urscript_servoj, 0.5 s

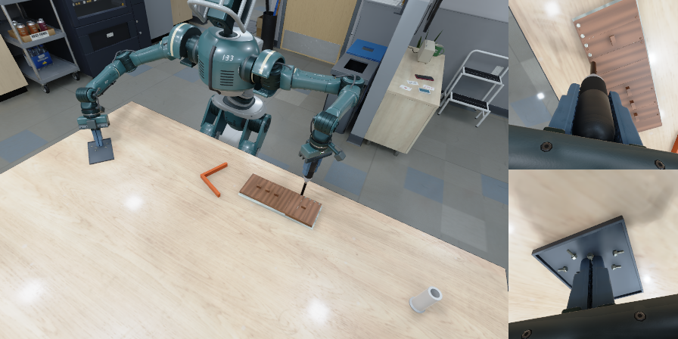R joints 41 60 -47 89 -102 69 153, 513 -351 778, 26 26 -93, -71 71 0, 2. L joints 76 106 -73 110 -85 92 -118, 285 530 930, 0 0 -100, 85 -53 0, 32. Torso joints 327. Base. Camera 1007 639 1612, -64 -29 -71, -49 87 9
servoj([0.7207, 1.0520, -0.8126, 1.5499, -1.7830, 1.1965, 2.6730]) # right
rq_move(251) # right
servoj([1.3347, 1.8530, -1.2766, 1.9135, -1.4841, 1.6122, -2.0605]) # left
rq_move(180) # left
set_torso([0.327])
set_base([0.000, 0.000, 0.0000])

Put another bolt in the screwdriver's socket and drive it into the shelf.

servoj([0.7197, 1.0502, -0.8137, 1.5462, -1.7831, 1.1953, 2.6706]) # right
rq_move(255) # right
servoj([1.3343, 1.8556, -1.2732, 1.9254, -1.4831, 1.6130, -2.0506]) # left
rq_move(255) # left
set_base([0.000, 0.000, 0.0001])
